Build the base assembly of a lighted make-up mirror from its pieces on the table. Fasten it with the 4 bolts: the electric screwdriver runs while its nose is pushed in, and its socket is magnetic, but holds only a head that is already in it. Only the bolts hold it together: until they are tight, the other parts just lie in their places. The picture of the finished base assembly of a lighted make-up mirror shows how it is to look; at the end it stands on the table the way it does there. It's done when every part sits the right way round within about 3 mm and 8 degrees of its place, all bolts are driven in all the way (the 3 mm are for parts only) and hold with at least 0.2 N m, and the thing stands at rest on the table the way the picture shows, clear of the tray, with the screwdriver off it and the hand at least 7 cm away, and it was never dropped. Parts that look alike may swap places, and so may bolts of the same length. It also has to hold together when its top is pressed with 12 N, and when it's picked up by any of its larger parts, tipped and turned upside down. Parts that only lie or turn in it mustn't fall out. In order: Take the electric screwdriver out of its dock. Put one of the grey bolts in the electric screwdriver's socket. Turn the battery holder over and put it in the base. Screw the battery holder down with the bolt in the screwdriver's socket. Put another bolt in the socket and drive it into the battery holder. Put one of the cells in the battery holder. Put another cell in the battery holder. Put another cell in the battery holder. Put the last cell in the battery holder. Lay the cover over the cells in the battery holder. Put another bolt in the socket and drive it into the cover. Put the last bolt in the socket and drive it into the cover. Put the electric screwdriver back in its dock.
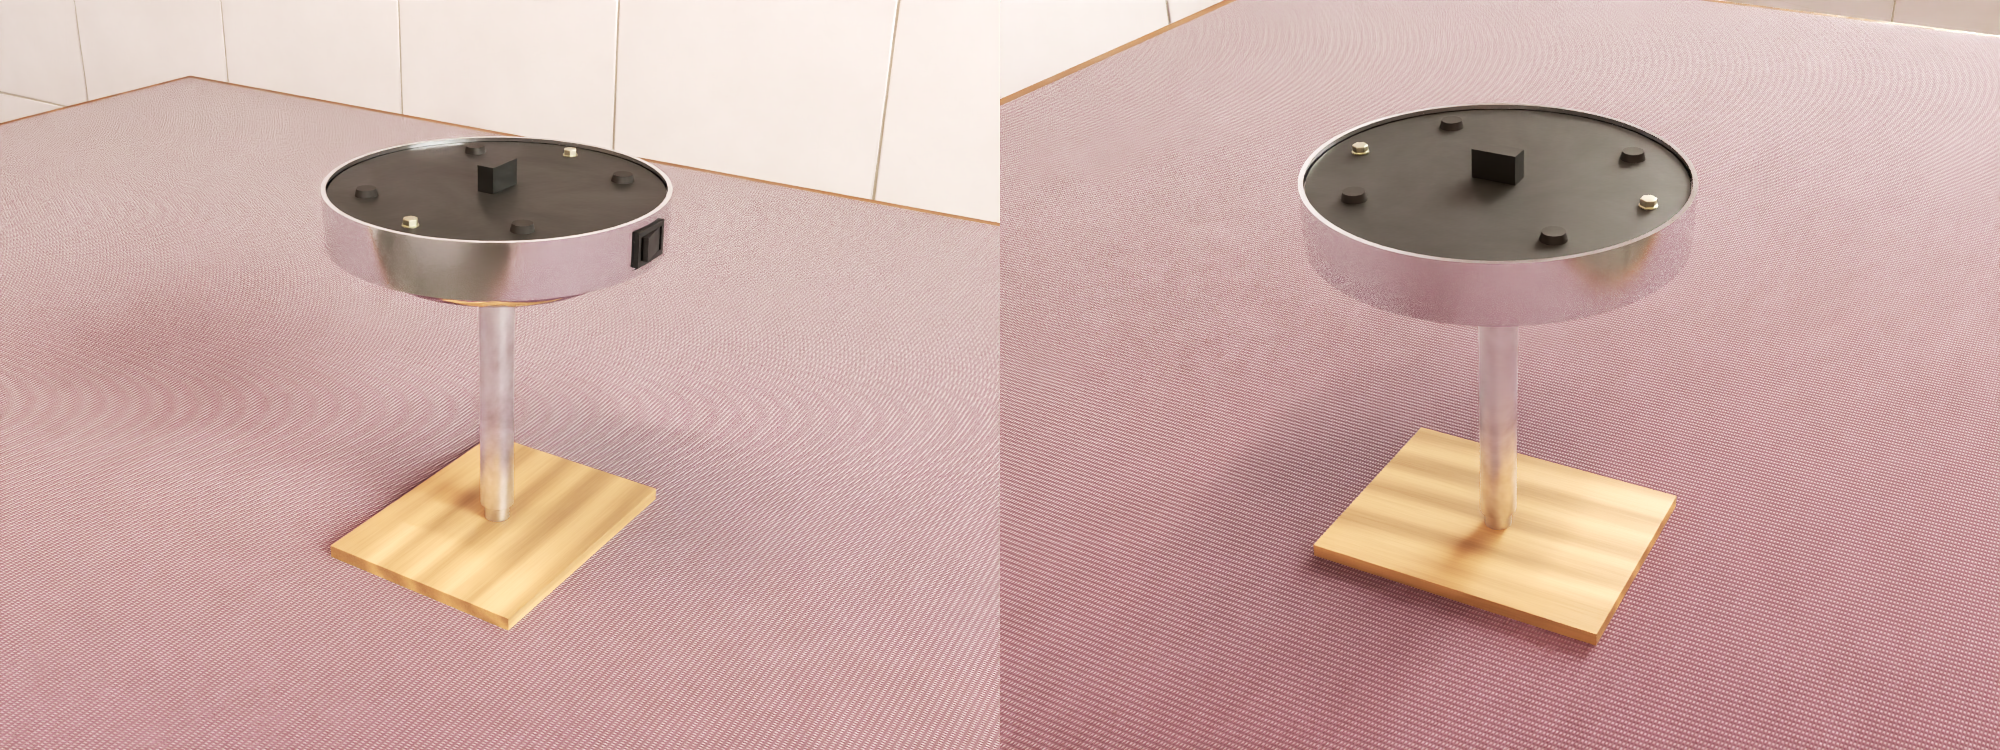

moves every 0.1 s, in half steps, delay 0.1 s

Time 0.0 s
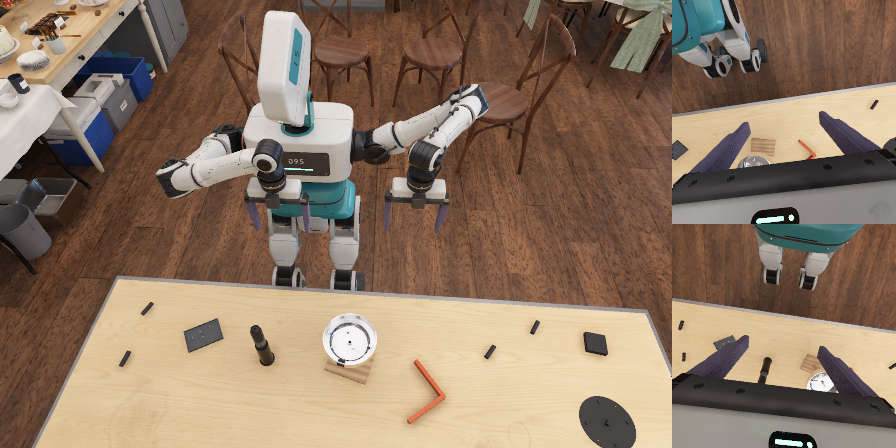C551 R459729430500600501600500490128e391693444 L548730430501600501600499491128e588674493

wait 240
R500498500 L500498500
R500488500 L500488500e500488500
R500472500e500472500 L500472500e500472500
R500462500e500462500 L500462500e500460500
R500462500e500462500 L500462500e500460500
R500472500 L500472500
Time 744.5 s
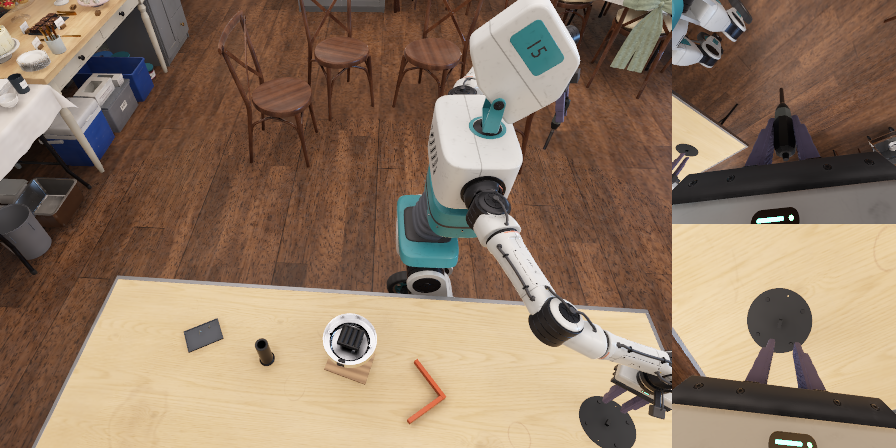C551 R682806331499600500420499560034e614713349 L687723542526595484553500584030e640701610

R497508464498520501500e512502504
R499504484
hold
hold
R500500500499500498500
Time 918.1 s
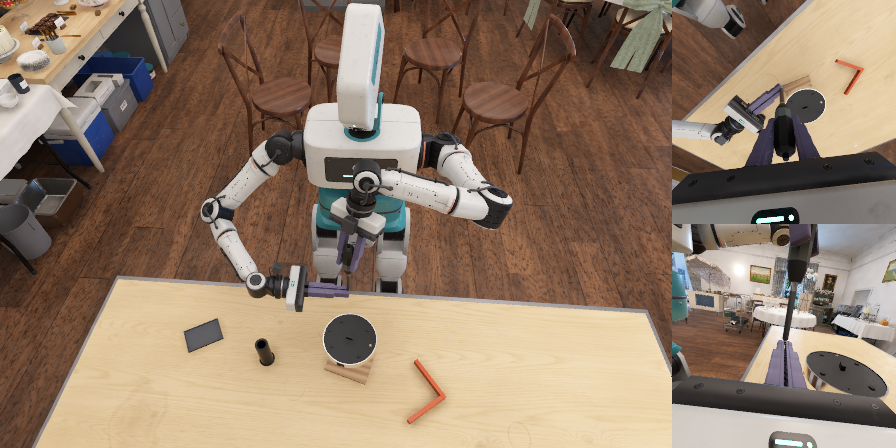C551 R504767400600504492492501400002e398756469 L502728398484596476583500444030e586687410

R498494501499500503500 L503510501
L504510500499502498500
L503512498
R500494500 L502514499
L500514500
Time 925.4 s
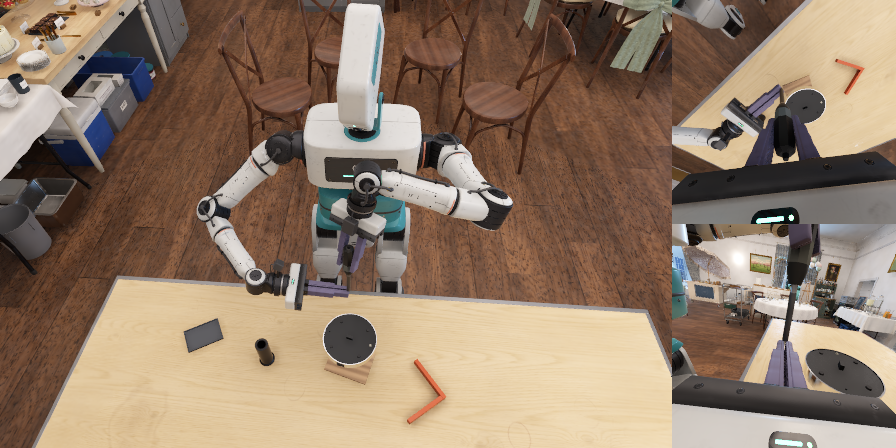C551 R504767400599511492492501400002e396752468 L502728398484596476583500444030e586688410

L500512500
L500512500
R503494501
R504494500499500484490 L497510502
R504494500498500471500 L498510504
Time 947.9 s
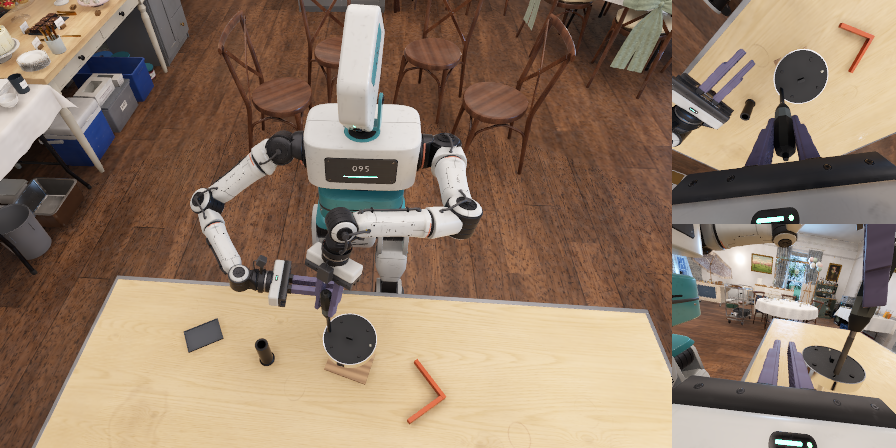C551 R492763401599511493493500400014e391748472 L488738372485596475583499444030e570694408

hold
hold
hold
hold
hold
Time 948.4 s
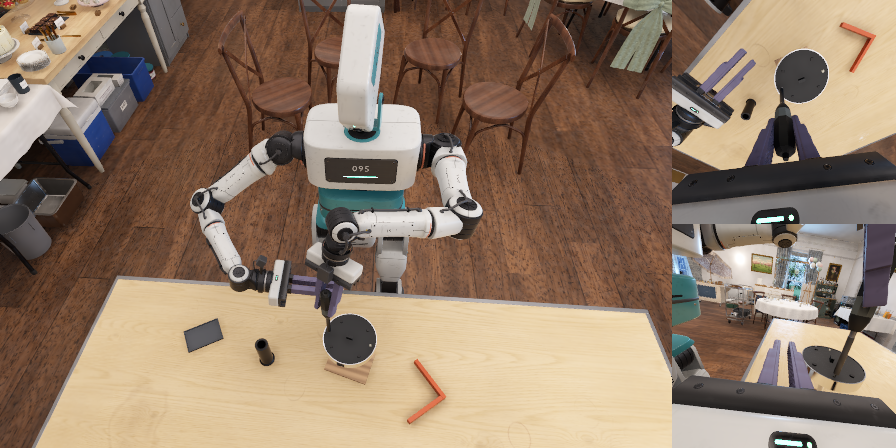C551 R492763401599511493493500400014e391748472 L488738372484596475583499444030e570694408

hold
L500506500
hold
hold
hold
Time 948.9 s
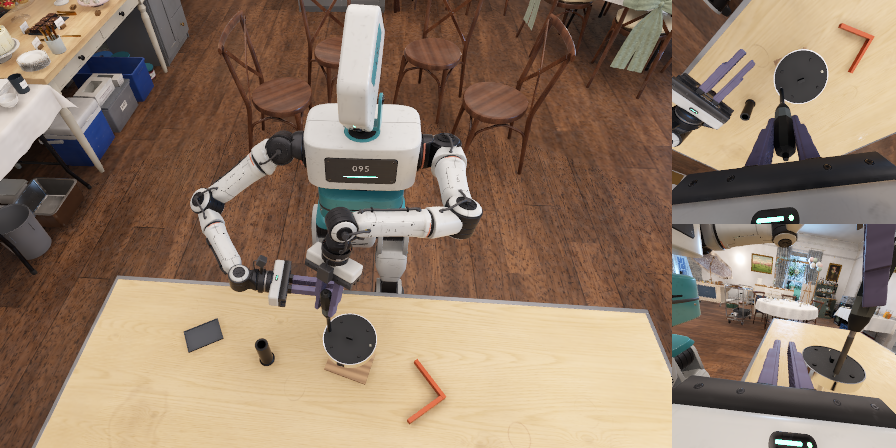C551 R492763401599511493493500400014e391748472 L488738372485596475583498444030e570694408

hold
hold
hold
L501500502
L501494502
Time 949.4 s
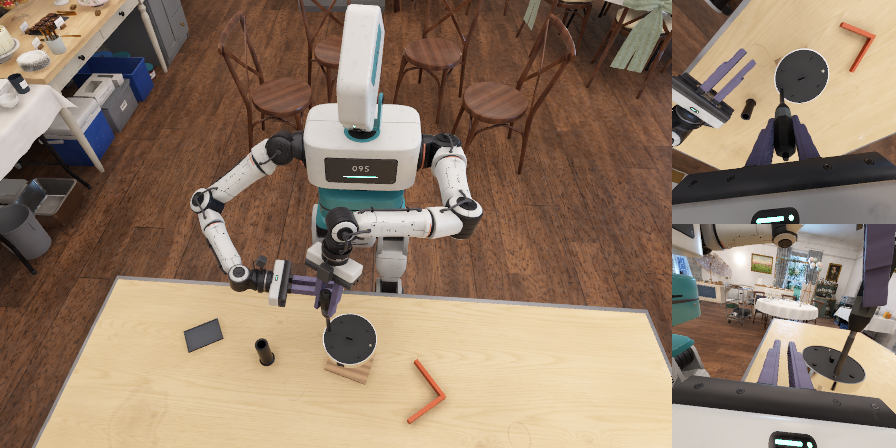C551 R492763401599511493493500400014e391748472 L488738372484595475583499444030e570694408

L501492502
L501490502
hold
L501500502
L500504500
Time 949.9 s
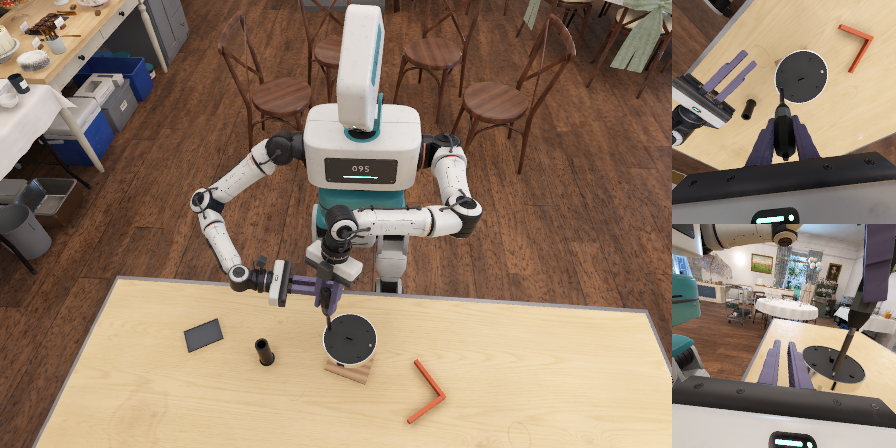C551 R492763401599511493493500400014e391748472 L488737372485596475583499444030e570693408

L500506500
L500504500
L502504499
L502504499
L500504500
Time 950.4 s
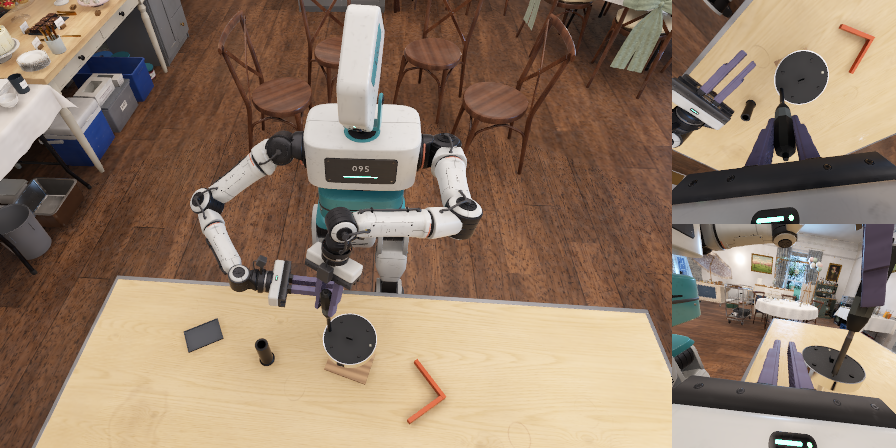C551 R492763401599511493493500400014e391748472 L488739372485596475583499444030e570694408

hold
hold
hold
L500498500
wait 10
L500500500
L500502500
L500504500
L500508500
L501510497
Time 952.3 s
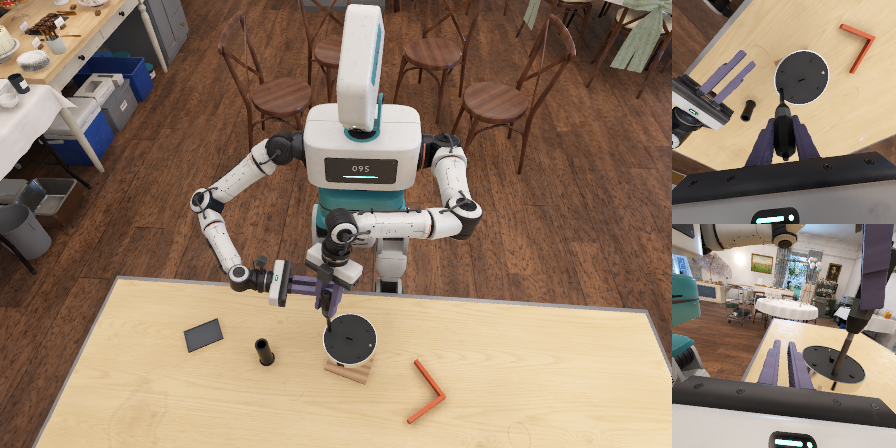C551 R492763401599511493493500400014e391748472 L488739372485596476583499444030e570694408

L501510497
L499512498
L499512498
L499512498
hold
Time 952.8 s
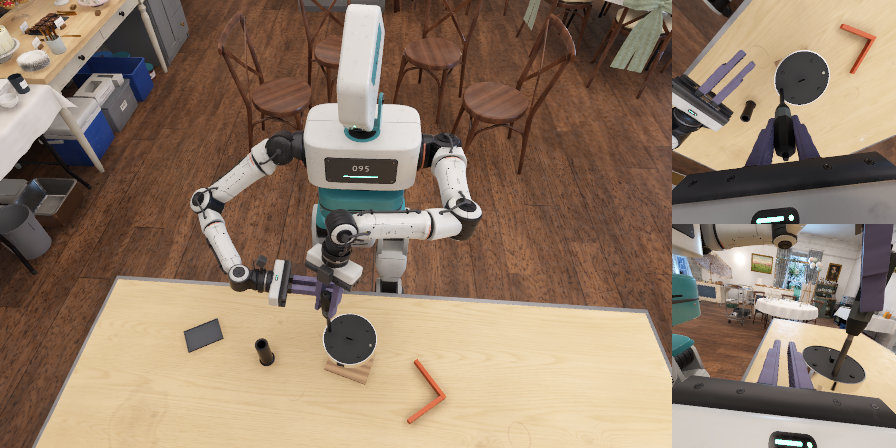C551 R492763401599511493493500400014e391748472 L488740372485596476583499444030e570695407

L502512499
hold
L501512497
L499512498
L500514500
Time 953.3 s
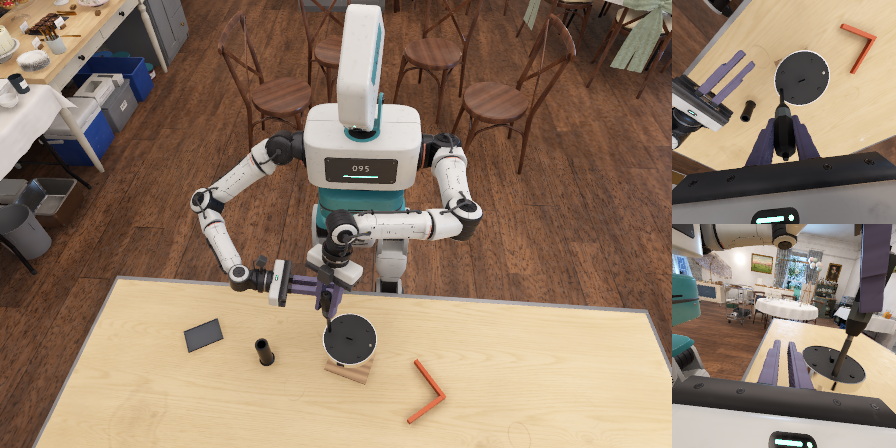C551 R492763401599511493493500400014e391748472 L488740372485596476583499444030e570695407

hold
hold
hold
L499514498
hold
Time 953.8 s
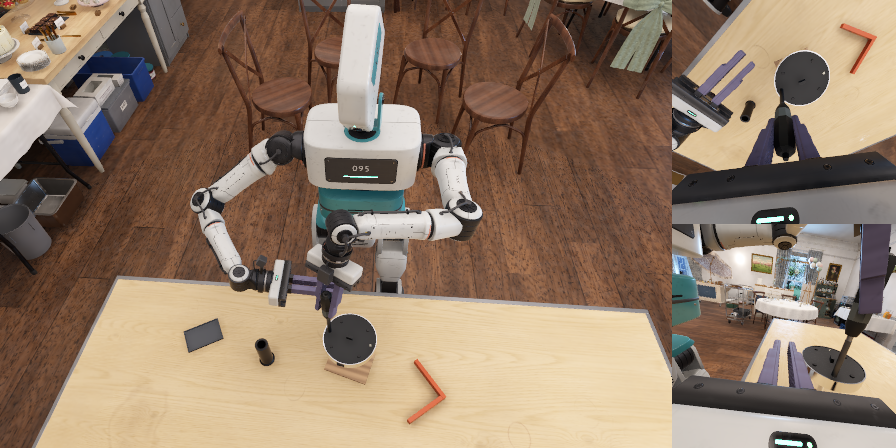C551 R492763401599511493493500400014e391748472 L488741372485596475583499444030e571695407

L499514498
hold
L499516498
hold
hold
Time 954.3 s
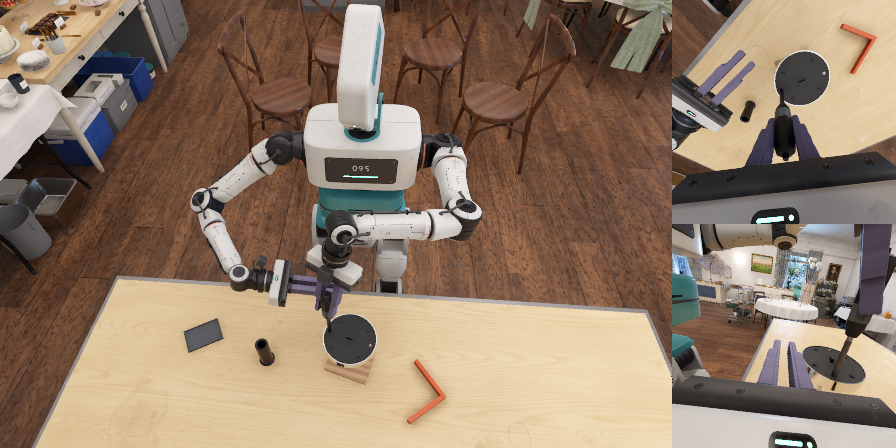C551 R492763401599511493493500400014e391748472 L488741372485596475583499444030e570695407

L499516498
L501516497
hold
hold
hold
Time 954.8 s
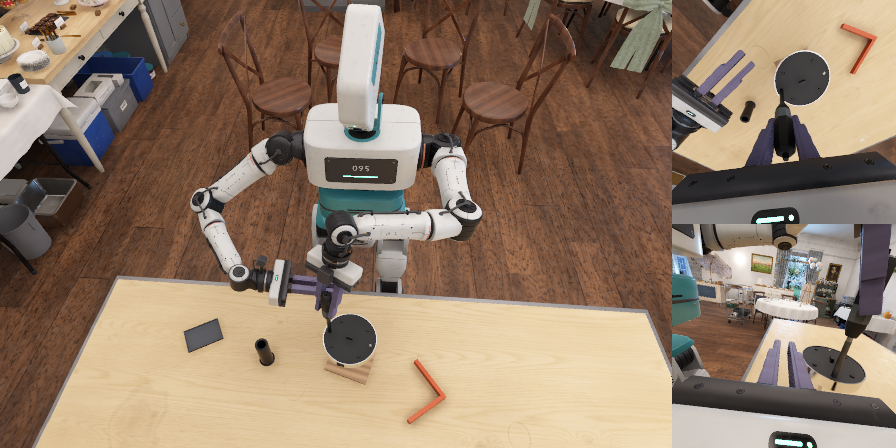C551 R492763401599511493493500400014e391748472 L488741372485596476583499444030e570696407

L500516500
hold
hold
hold
hold
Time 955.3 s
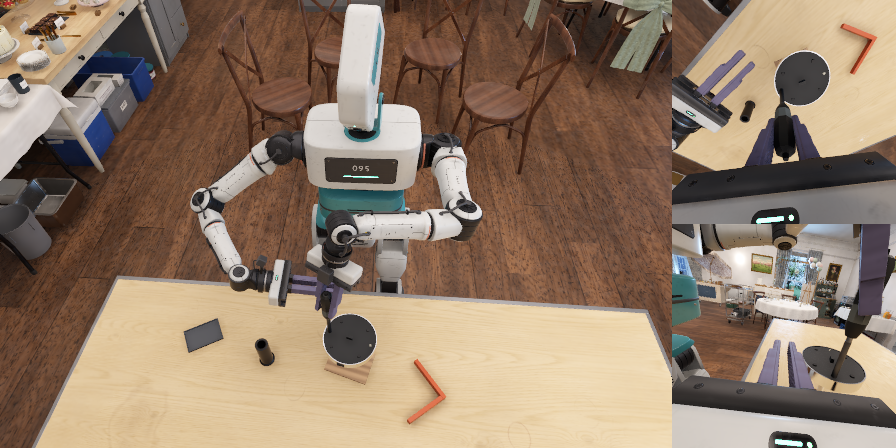C551 R492763401599511493493500400014e391748472 L488741372485596475583499444030e571696407

hold
L501518497
hold
hold
hold
hold
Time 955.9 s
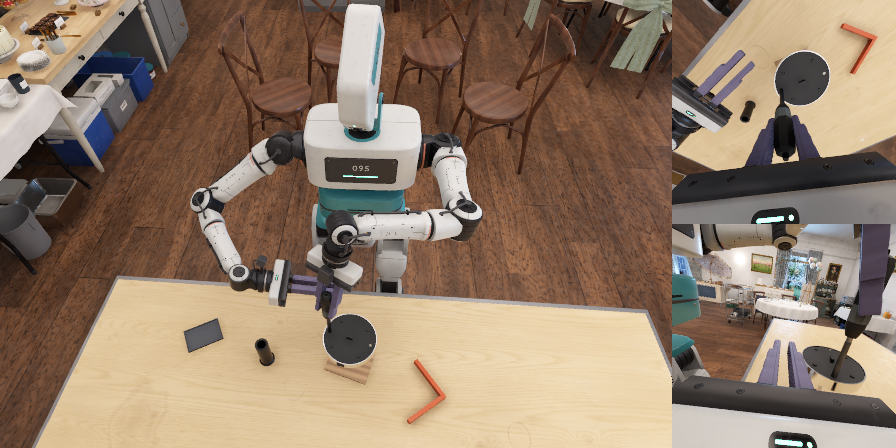C551 R492763401599511493493500400014e391748472 L488741372485596475583499444030e571696407

hold
hold
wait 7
L501516497
L501510497
L501504497
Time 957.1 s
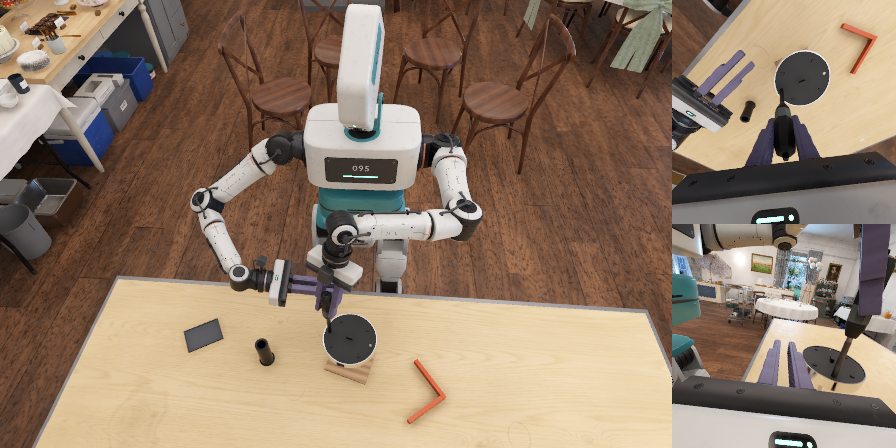C551 R492763401599511493493500400014e391748472 L488741372485596475583499444030e571696407

L501498497
L502498499
L500498500
L502494499
L499492498
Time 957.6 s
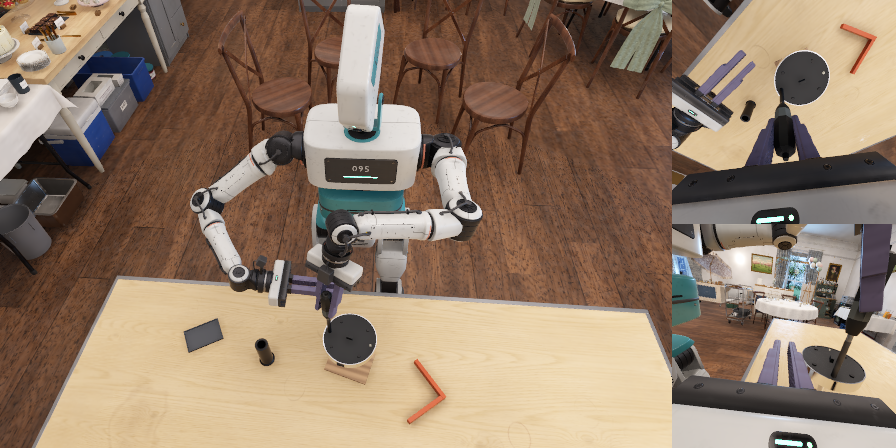C551 R492763401599511493493500400014e391748472 L488740372485596476583499444030e570695407

L499484498
L500470500
L500464500e498474504
L498468501
L498476501
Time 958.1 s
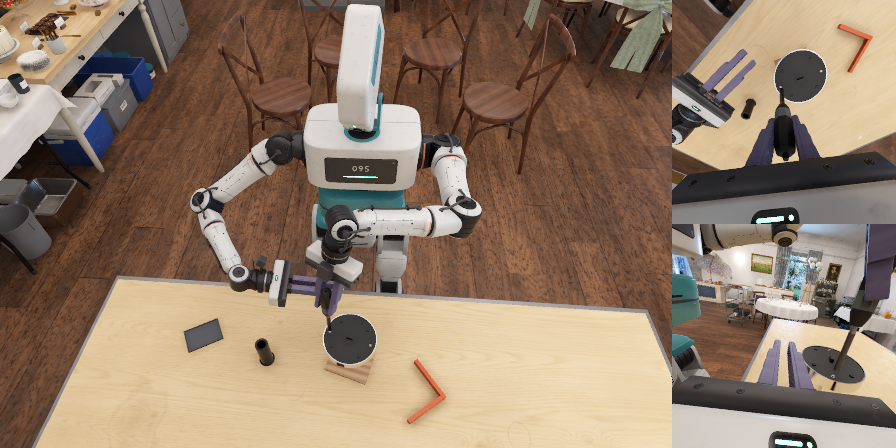C551 R492763401599511493493500400014e391748472 L488735372485596475583499444030e570692408

L501486502
hold
hold
hold
hold
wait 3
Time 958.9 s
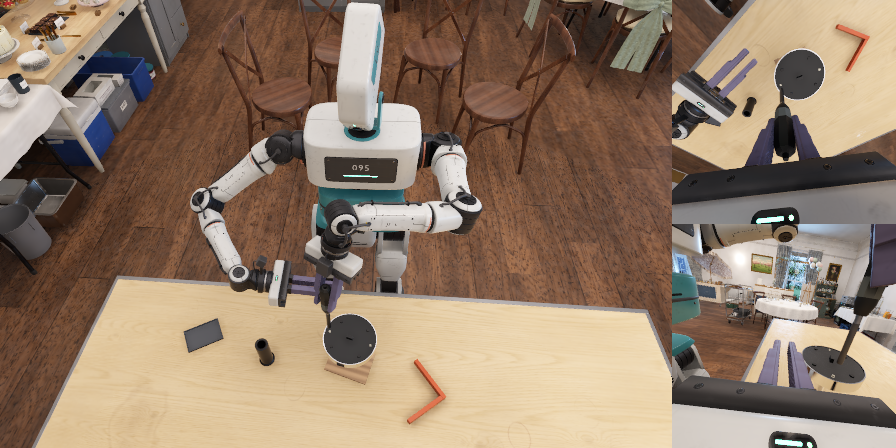C551 R492763401599511493493500400014e391748472 L488732372485596476583499444030e569690408

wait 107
R492494498 L497496492500498500500
R480484494 L493492478500496500500
R462470488 L492488468500496500500
R447460483 L490486461498494501500
R443456481 L491486466498494501500
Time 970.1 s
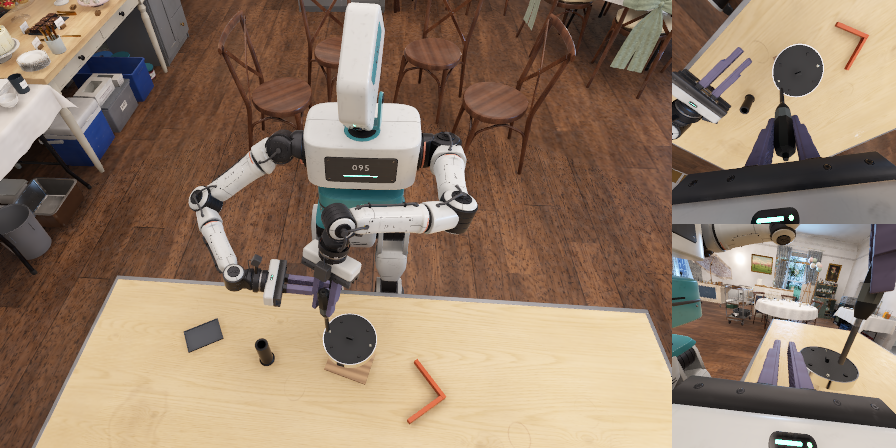C551 R488760399599511493493500400014e390745473 L487731368485596476584499446030e566689409

R448458481 L492490472498496501500
R459466483 L496492482
R471476487
R484486493
R493494497 L500498500500498500500
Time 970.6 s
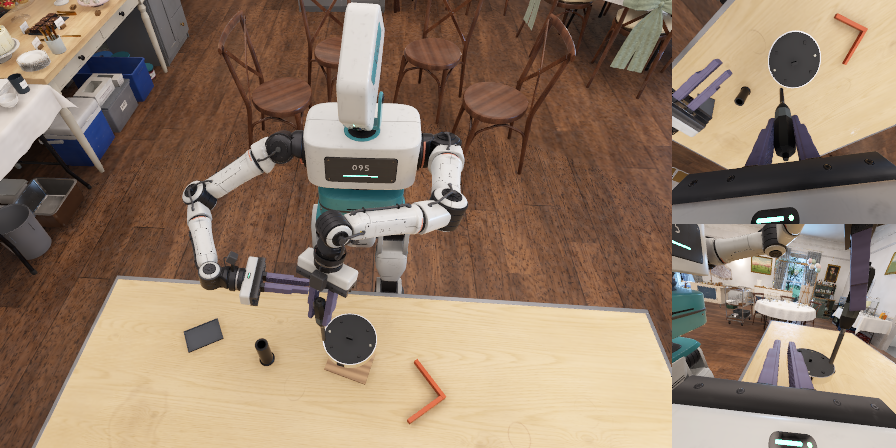C551 R475750395599511493493500400014e387740472 L485729361486596475586499448030e561689410

hold
hold
hold
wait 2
B500500499
R497500502500502500500 L494498501500502500500 B502500491
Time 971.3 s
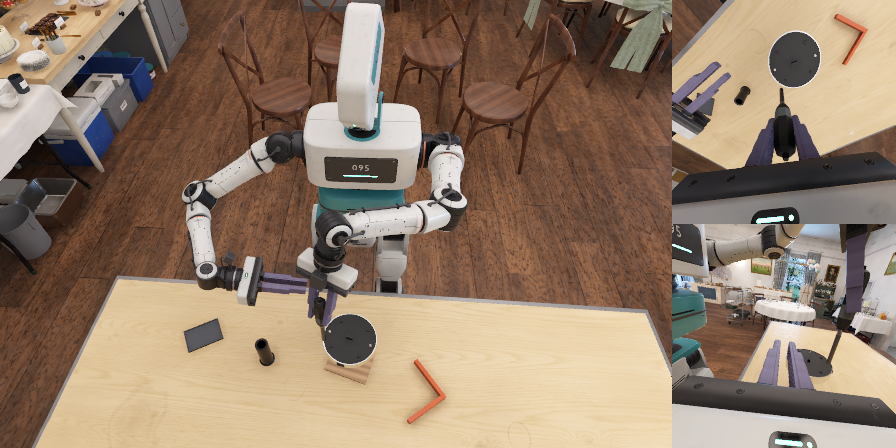C551 R474749394599511493493500400014e387740472 L485729361486596474586499449030e561688410

R484500508500506500500 L477498505500506500500 B505500475
R465500515499510498500 L454498512499510498500 B509500458
R453502522499512498500 L439498519499512498500 B512499445
R455500523500510500500 L443498521500512500500 B513499438
R470500521500508500500 L459498518498508501500 B513499436
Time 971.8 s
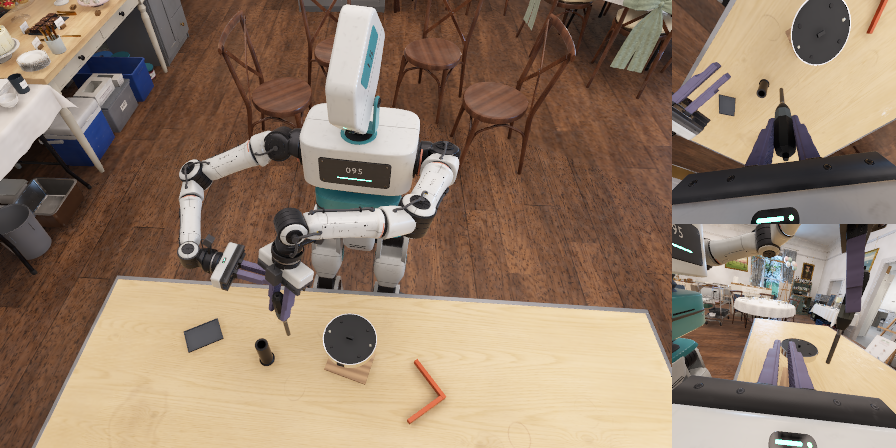C551 R452749401595511471471500404014e382736492 L455729367481596478573499432030e542688405

R489500512e491476520 L479498511498504501500 B513500439
R501500502 L498498501e501496502 B511500448
R511498488500496500500 L519498488501496502500 B508500461
R526498477500490500500 L537496477501490502500 B505499478
R537500468500486500500 L551498468500488500500
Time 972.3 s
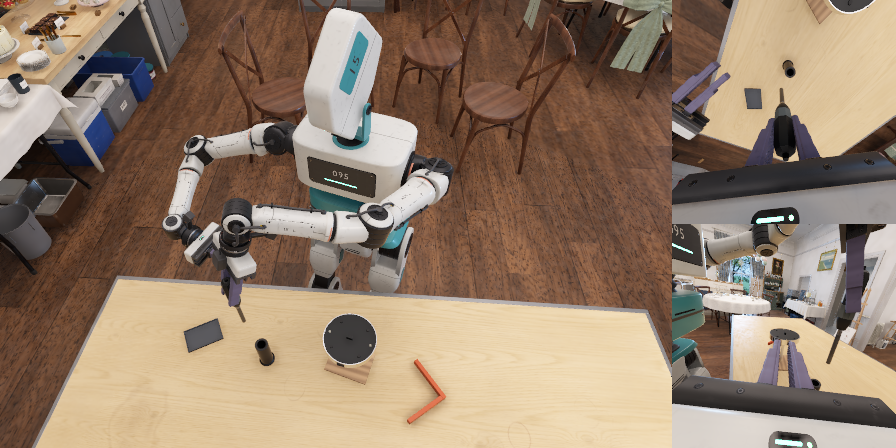C551 R432749411588511453453500412014e381731517 L428729376477596482558499418030e517688398

R535500466500488500500 L552500463500488500500
R529500475500492500500 L542500474500492500500
R516500488500496500500 L523496488500496500500
R505502497
L500498500
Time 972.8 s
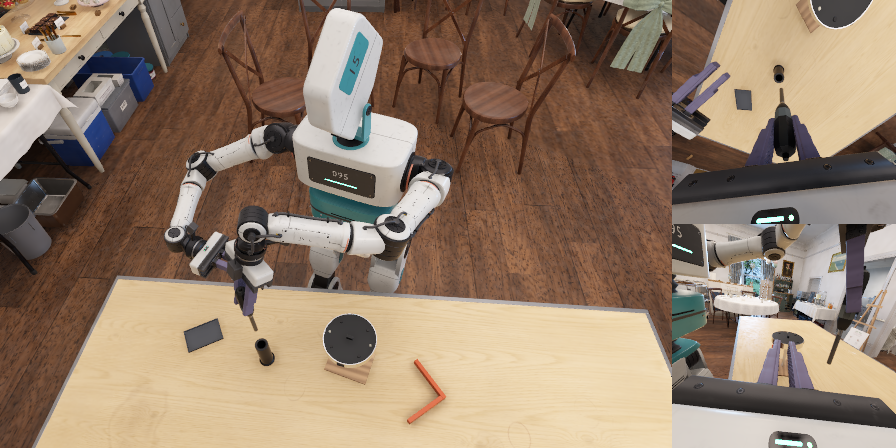C551 R439749404591510460460500408014e382739507 L438729369478595480564499423030e526689390

hold
L503498501
hold
hold
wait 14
L500506500
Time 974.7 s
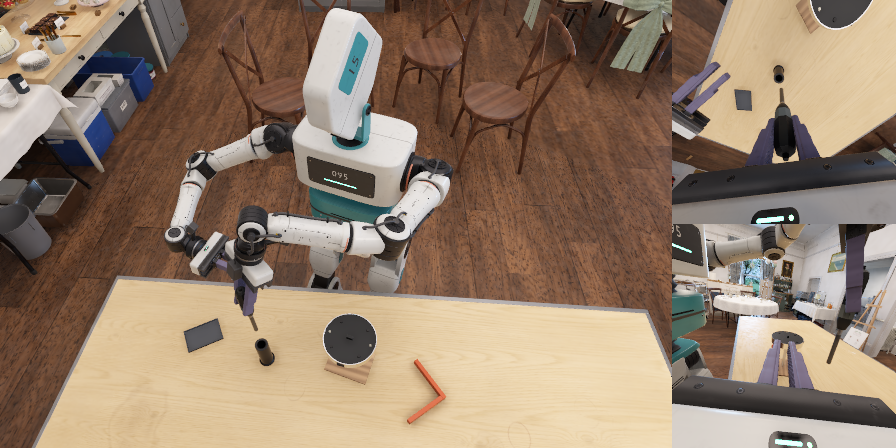C551 R439749404591510460460500408014e382739507 L438729369478596480564499423030e526689390

L499522503
L498542504
L495560503
L495566503
L496560505500502500500
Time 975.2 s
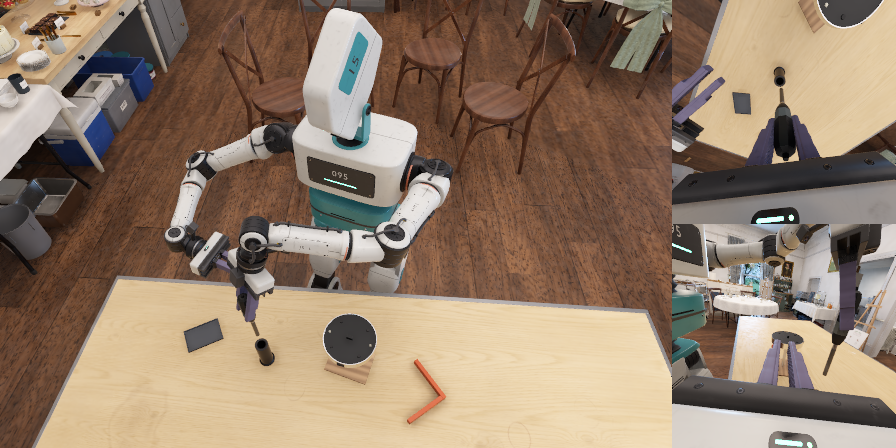C551 R439749404591510460460500409014e382739507 L437739370478596480564499423030e526694389

L498548504
L499532503
L501518502
hold
L500500500
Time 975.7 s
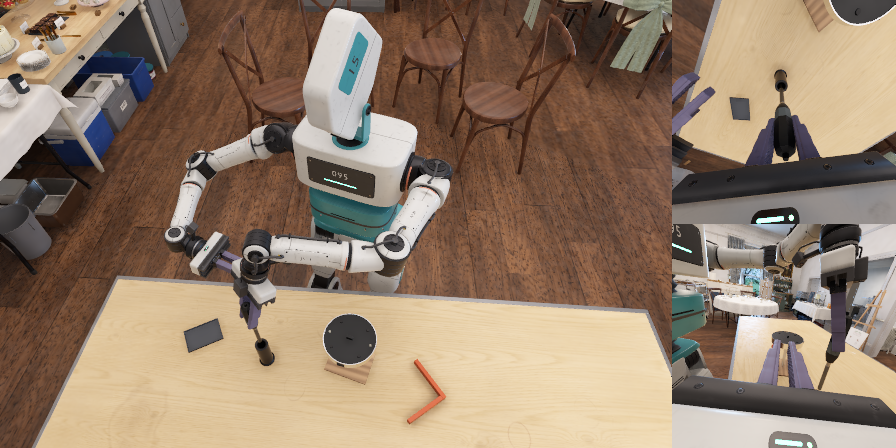C551 R439749404591510460460500408014e382739507 L437750371478596480563499422030e527701387

hold
L500498500
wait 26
L500502500
L500514500
L502528499e503508498
L502532499
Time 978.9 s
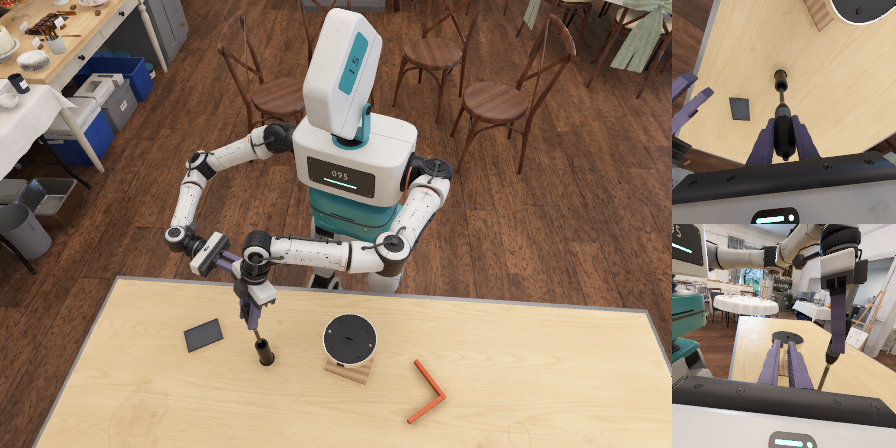C551 R439749404591510460460500408014e382739507 L437751371478596480563499422030e527702387

L502532499
L500534500
L501542502
L501556502
L502570503
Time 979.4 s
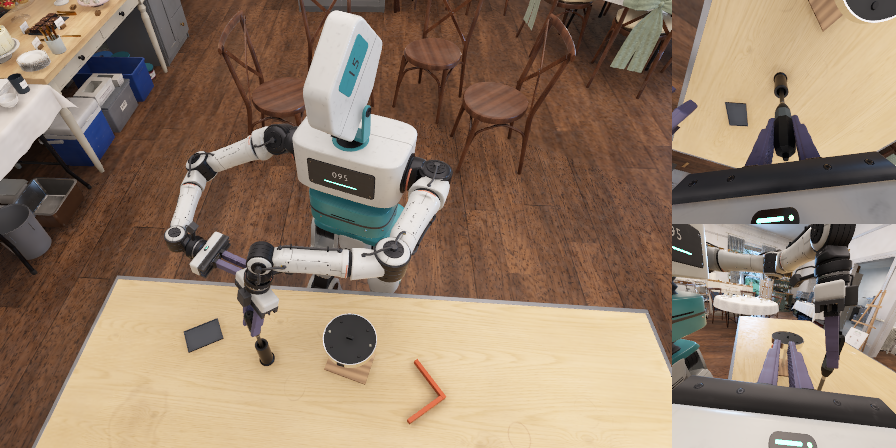C551 R439749404591510460460500409014e382740507 L437761370478596480563499422030e528706386

L500568504
L502556503e503524501
L500538500
L499526498
L498522501
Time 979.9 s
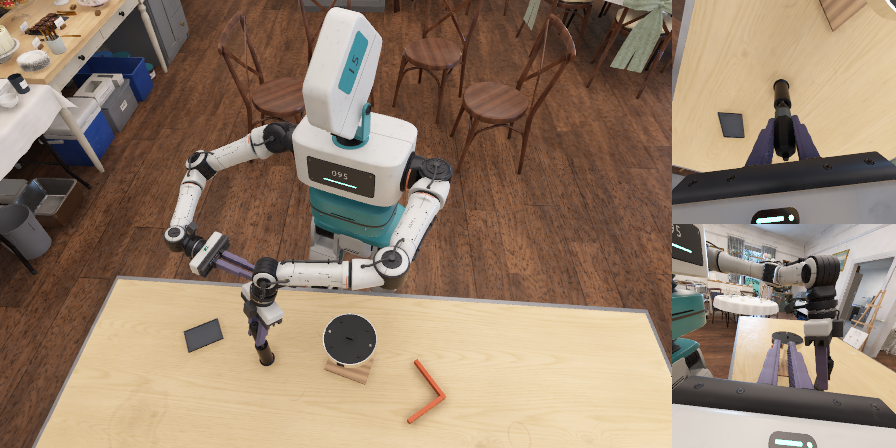C551 R439749404591510460460500409014e382739507 L437778371478595480563498422030e528714386

L498514501
L500506500
L501502502
hold
hold
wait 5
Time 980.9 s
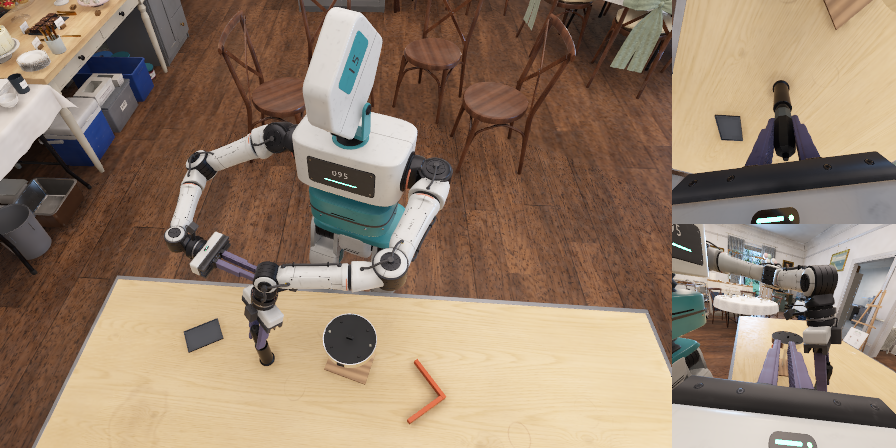C551 R439749404591510460460500408014e382739507 L437781370478595480563498422030e528716387

hold
hold
hold
hold
hold
L501502502502500499534
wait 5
L501490502
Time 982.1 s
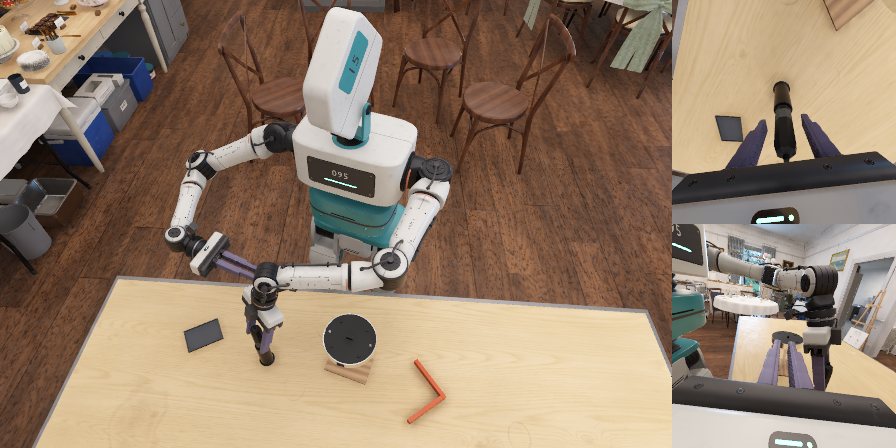C551 R439749404591510460460500408014e382739507 L437782371478596480563499422064e528717387

L506470506
L511446510
L516426511
L517422513e517456489
L516430514
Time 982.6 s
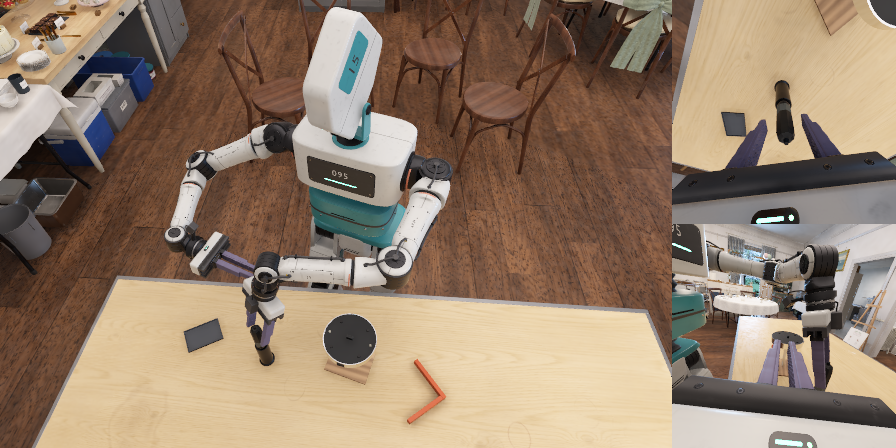C551 R439749404591510460460500408014e382739507 L439771373478596480563499422064e531712385

L513448513
L510464508
L505478504
hold
hold
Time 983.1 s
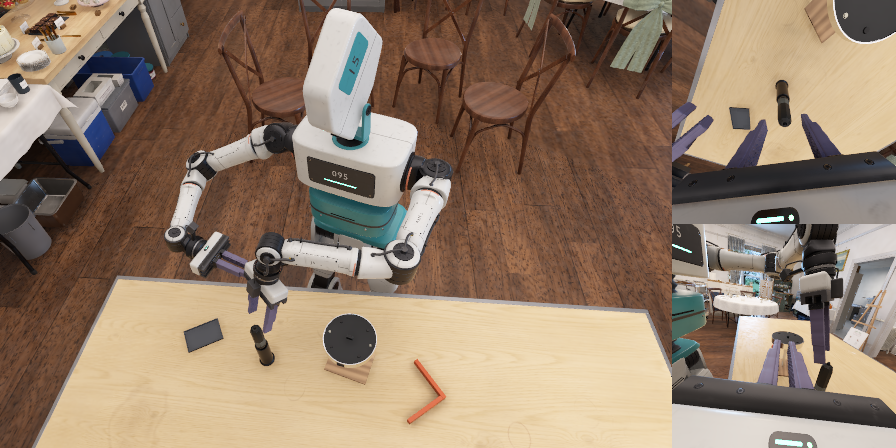C551 R439749404591510460460500408014e382739507 L442758375478596480563498422064e533704384

hold
hold
hold
hold
hold
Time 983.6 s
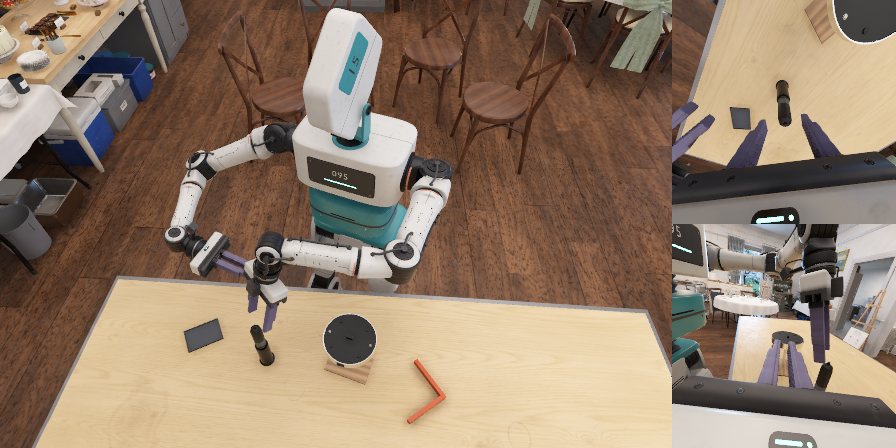C551 R439749404591510460460500408014e382739507 L442758375478596480563499422064e533704384

hold
hold
hold
hold
hold
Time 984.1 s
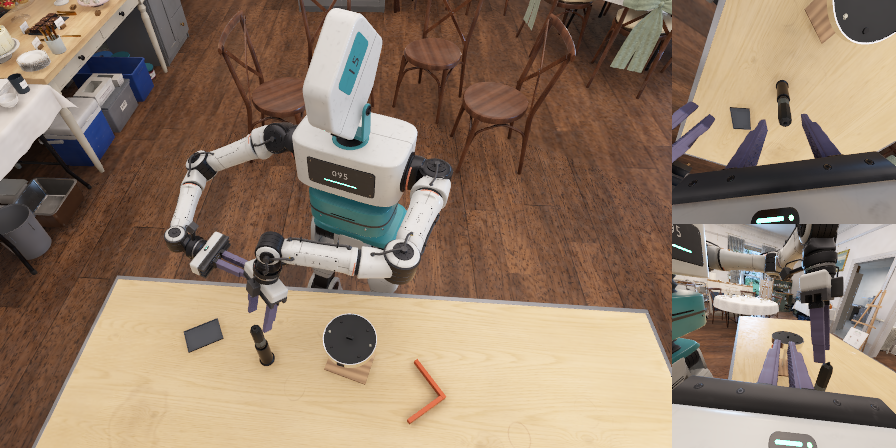C551 R439749404591510460460500408014e382739507 L442758375478596480563499422064e533704384

done
